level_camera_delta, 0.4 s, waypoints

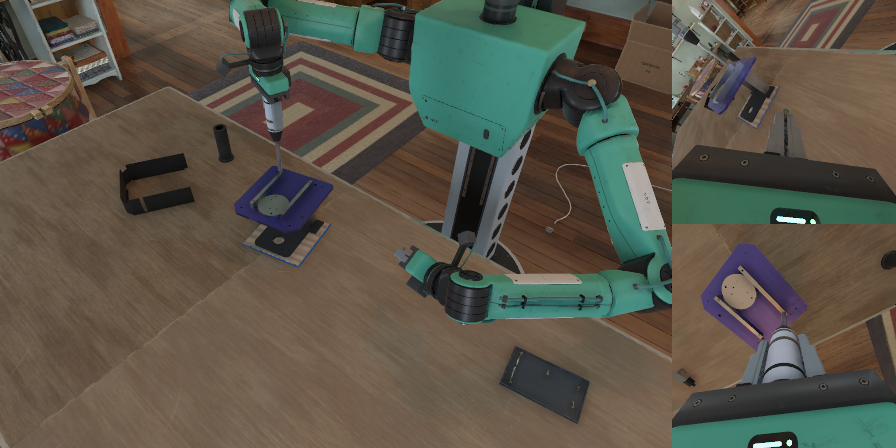R -152 585 933, 0 100 1, -48 -1 88, 36. L 126 746 656, -42 40 82, 68 73 -1, 2. Base. Camera 883, -1 70 71, 100 2 0

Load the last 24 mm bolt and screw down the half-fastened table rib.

R500505499499500500490 L476490520525488478498 B500500500
